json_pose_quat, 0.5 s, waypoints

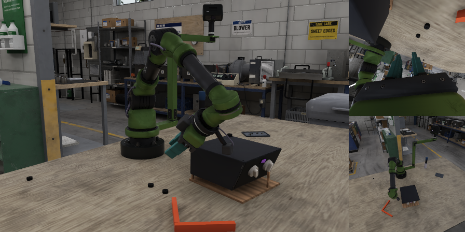R 306 -183 124, -77 4 -64, 32 -85 -43, 28. Camera 821 -805 378, -62 76 -20, 77 64 0
{"arm": {"position": [0.306, -0.183, 0.124], "rotation": [0.133, -0.873, -0.242, 0.403], "gripper": 0.028}}

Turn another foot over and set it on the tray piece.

{"arm": {"position": [0.306, -0.211, 0.049], "rotation": [0.002, -0.894, 0.001, 0.448]}}
